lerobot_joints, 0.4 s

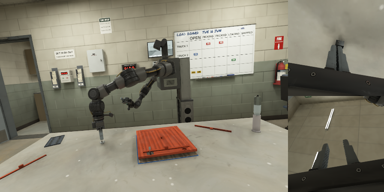R joints 40 34 -92 78 59 47 -103, 525 -114 177, 29 79 54, -94 34 0, 34. L joints 84 44 -113 50 -67 13 123, 581 539 43, 0 1 -100, -40 92 1, 2. Torso joints 726. Base. Camera 266 1361 428, 2 -99 -16, -100 0 -9
{"right_j1.pos": 39.6, "right_j2.pos": 34.0, "right_j3.pos": -91.9, "right_j4.pos": 77.8, "right_j5.pos": 58.8, "right_j6.pos": 46.8, "right_j7.pos": -103.1, "right_grip.pos": 31, "left_j1.pos": 84.2, "left_j2.pos": 44.1, "left_j3.pos": -112.6, "left_j4.pos": 49.8, "left_j5.pos": -66.6, "left_j6.pos": 13.1, "left_j7.pos": 122.9, "left_grip.pos": 2, "t1.pos": 725.7, "forward.pos": 0.0, "left.pos": 0.0, "turn_left.pos": 0.0}

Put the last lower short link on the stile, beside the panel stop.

{"right_j1.pos": 39.6, "right_j2.pos": 34.0, "right_j3.pos": -91.9, "right_j4.pos": 77.9, "right_j5.pos": 58.9, "right_j6.pos": 46.8, "right_j7.pos": -103.1, "right_grip.pos": 31, "left_j1.pos": 90.2, "left_j2.pos": 46.5, "left_j3.pos": -111.0, "left_j4.pos": 54.5, "left_j5.pos": -72.9, "left_j6.pos": 11.7, "left_j7.pos": 123.4, "left_grip.pos": 0, "t1.pos": 725.8, "forward.pos": 0.0, "left.pos": 0.0, "turn_left.pos": 0.0}
